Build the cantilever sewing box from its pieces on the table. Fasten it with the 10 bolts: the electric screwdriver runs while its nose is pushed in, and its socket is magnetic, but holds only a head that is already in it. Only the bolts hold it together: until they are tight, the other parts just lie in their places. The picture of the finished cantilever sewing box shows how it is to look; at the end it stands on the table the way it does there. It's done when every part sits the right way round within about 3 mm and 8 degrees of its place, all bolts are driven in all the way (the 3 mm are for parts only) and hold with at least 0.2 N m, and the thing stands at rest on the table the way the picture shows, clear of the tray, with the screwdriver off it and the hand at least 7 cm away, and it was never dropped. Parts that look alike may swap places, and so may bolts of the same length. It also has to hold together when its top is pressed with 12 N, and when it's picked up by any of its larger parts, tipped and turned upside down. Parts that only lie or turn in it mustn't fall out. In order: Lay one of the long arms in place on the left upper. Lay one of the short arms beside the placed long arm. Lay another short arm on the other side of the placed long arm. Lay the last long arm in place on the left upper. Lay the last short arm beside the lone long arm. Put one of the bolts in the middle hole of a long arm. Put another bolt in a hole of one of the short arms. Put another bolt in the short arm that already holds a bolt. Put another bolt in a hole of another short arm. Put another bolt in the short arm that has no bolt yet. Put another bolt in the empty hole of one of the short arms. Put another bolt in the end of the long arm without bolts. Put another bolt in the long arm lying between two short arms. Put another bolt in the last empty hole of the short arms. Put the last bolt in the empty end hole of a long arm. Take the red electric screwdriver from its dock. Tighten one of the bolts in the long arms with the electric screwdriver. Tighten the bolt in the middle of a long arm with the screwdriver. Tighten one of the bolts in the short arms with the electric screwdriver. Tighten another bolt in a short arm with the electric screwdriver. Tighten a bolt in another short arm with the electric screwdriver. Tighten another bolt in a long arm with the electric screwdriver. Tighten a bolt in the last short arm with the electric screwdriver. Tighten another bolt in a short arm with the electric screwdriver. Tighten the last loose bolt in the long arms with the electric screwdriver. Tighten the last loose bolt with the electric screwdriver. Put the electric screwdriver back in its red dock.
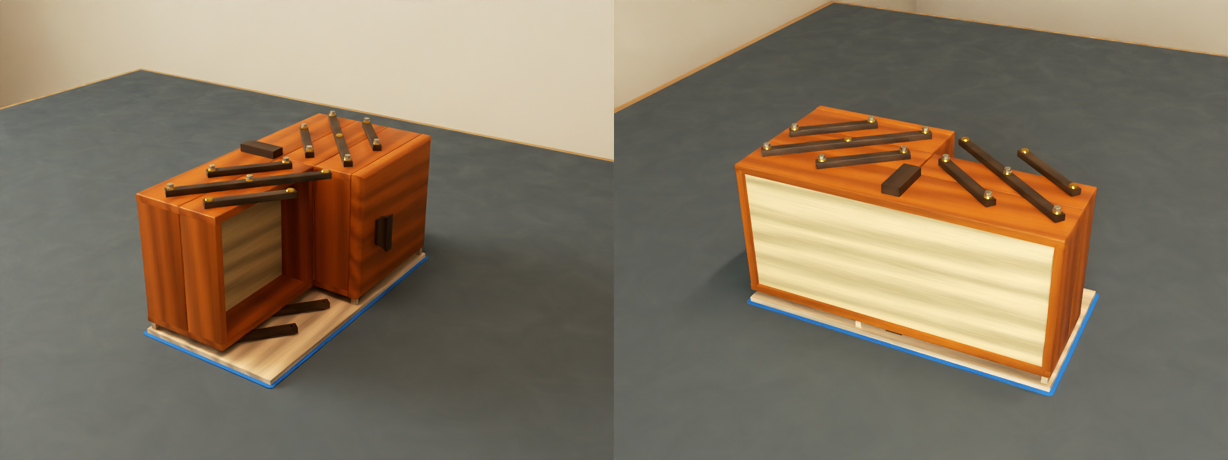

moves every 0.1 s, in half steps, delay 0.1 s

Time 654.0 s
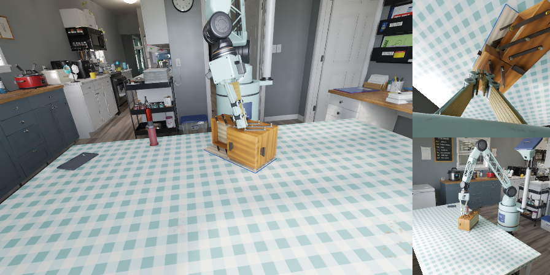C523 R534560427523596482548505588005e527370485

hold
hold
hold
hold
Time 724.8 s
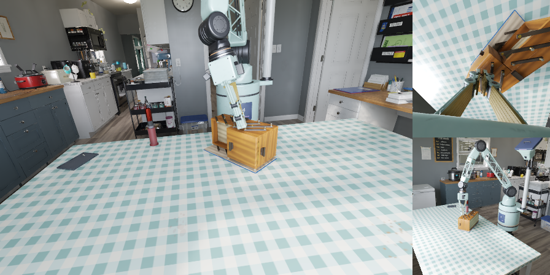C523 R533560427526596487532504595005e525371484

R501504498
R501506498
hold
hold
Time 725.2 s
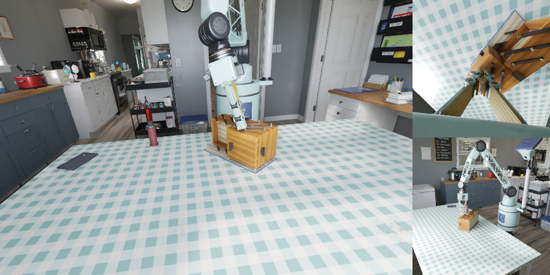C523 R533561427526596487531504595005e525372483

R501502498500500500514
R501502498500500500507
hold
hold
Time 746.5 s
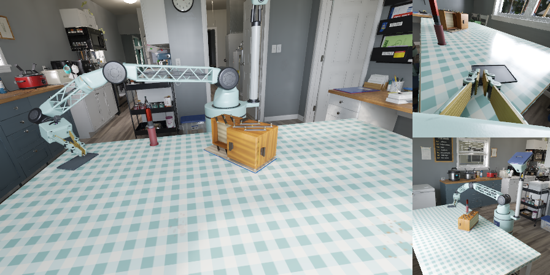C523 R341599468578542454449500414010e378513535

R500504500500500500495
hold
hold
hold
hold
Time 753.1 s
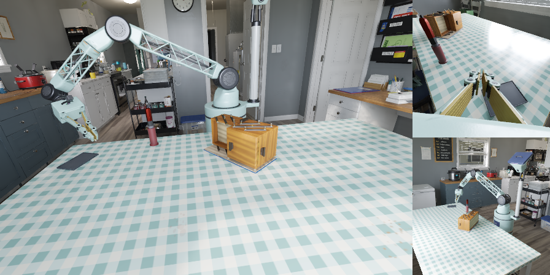C523 R365578468567558453437510423006e398456536

R584462505522508511500
R591462503524508512500
R597460502524508512500
R600460504524508512500
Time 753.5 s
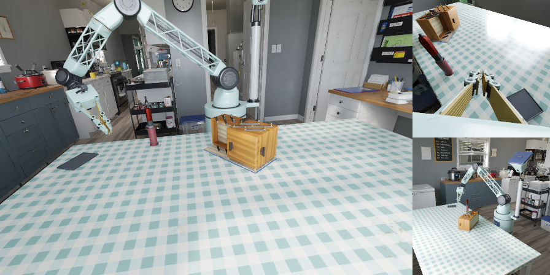C523 R388569469556571458429516432006e417430535

R600462504525508510500
R600464504525508510500
R598466503523508509500
R600464504523510509500
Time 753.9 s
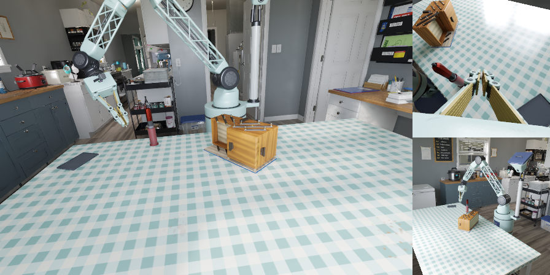C523 R407562470548580464423520440006e440409535

R598466503523510509500
R600466504522508511500
R600470504523510509500
R603470504523510509500
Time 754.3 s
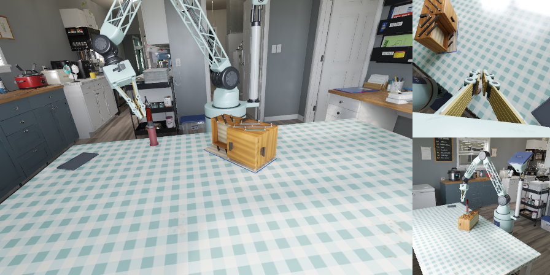C523 R429555472538589474415522451006e465393536

R601472503523510509500
R603472504521510508500
R603474504521510508500
R603476504521510508500
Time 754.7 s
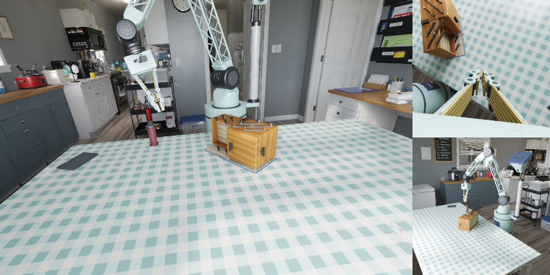C523 R452550473528595485410521463006e489384539

R601478503521510508500
R599482501520510507500
R598484500520510507500
R597488502518510505500
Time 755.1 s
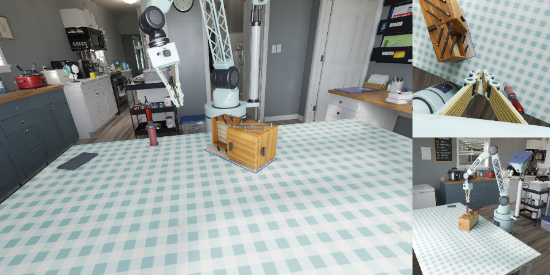C523 R476545474518598500405518475006e507379542

R594490502517510504500
R593492504518510503500
R594496502518512503500
R594500502518512503500
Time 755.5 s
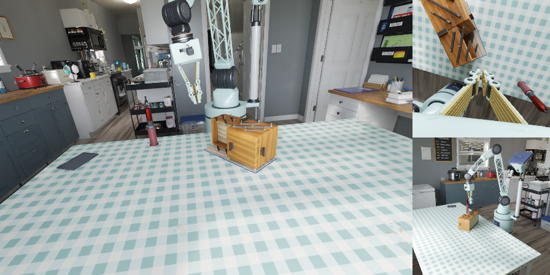C523 R494544475512599510402514484006e518377543

R591508503518510503500
R589518502519510504500
R580532500518510503500
R564546499514510500500
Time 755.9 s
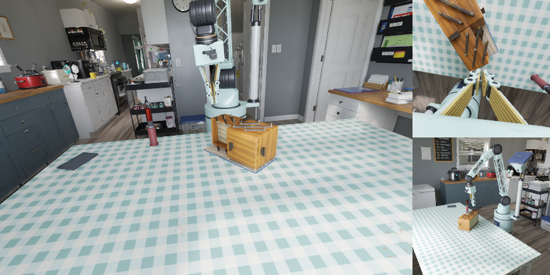C523 R515549475506597524400507495006e524378535

R540552502510508500500
R519546501505504496500
R506532499
R500520497
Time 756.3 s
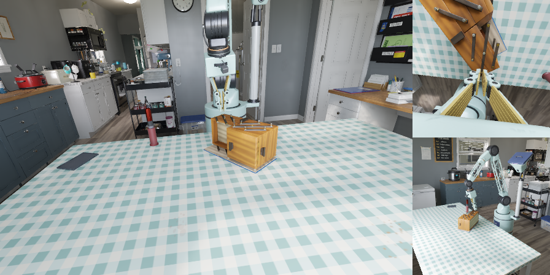C523 R519557475507596528400508497006e525382524

R500512500
R500504500
hold
hold
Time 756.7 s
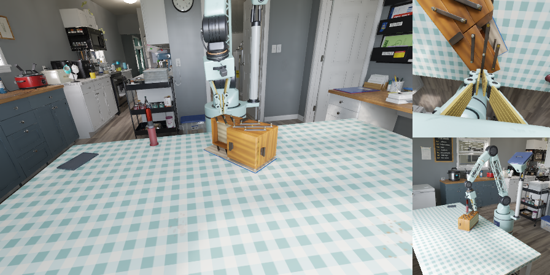C523 R519558475507596527400508497006e524382522

hold
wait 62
R500500500499500502500
R500500500496500502500
hold
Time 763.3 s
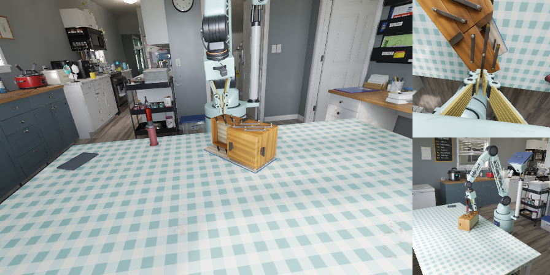C523 R519558475507596526400508497006e525382524

hold
hold
hold
hold
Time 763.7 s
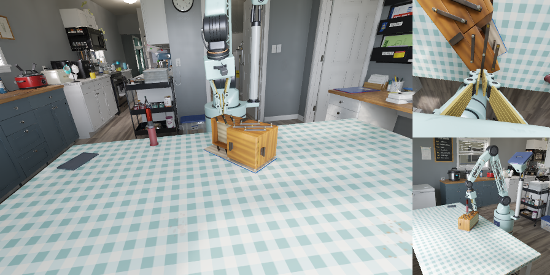C523 R519558475507596525400508497006e525382524

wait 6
R500506500
R500514500
hold
R500504500
hold
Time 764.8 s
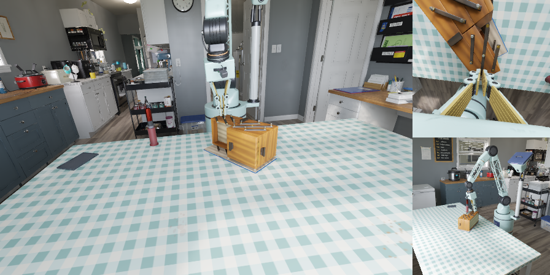C523 R519560475507596526400508497006e524383522

hold
hold
hold
hold
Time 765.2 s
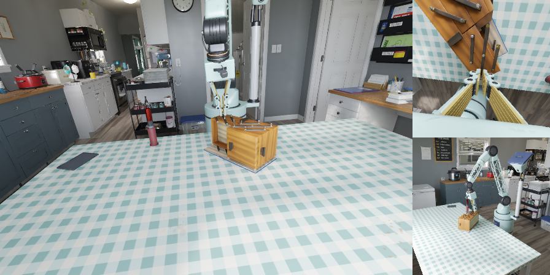C523 R519560475507596525400508497006e524383522

hold
hold
R500502500
R500504500
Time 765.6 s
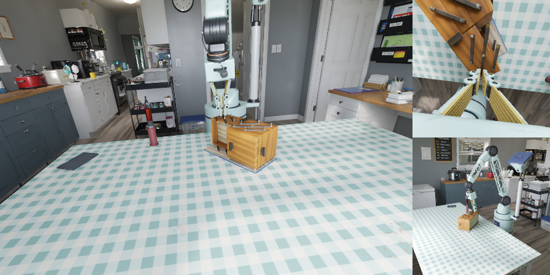C523 R519560475507596525400507497006e524383522

hold
R502504501
R502504501500500500507
hold
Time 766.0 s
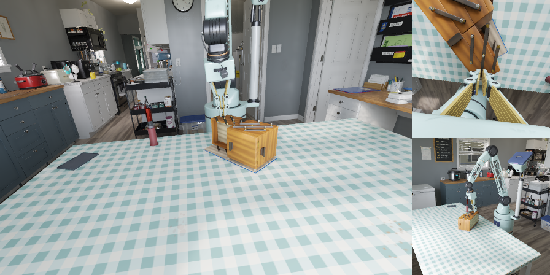C523 R519561475507597525400507497006e524383522

hold
hold
hold
hold
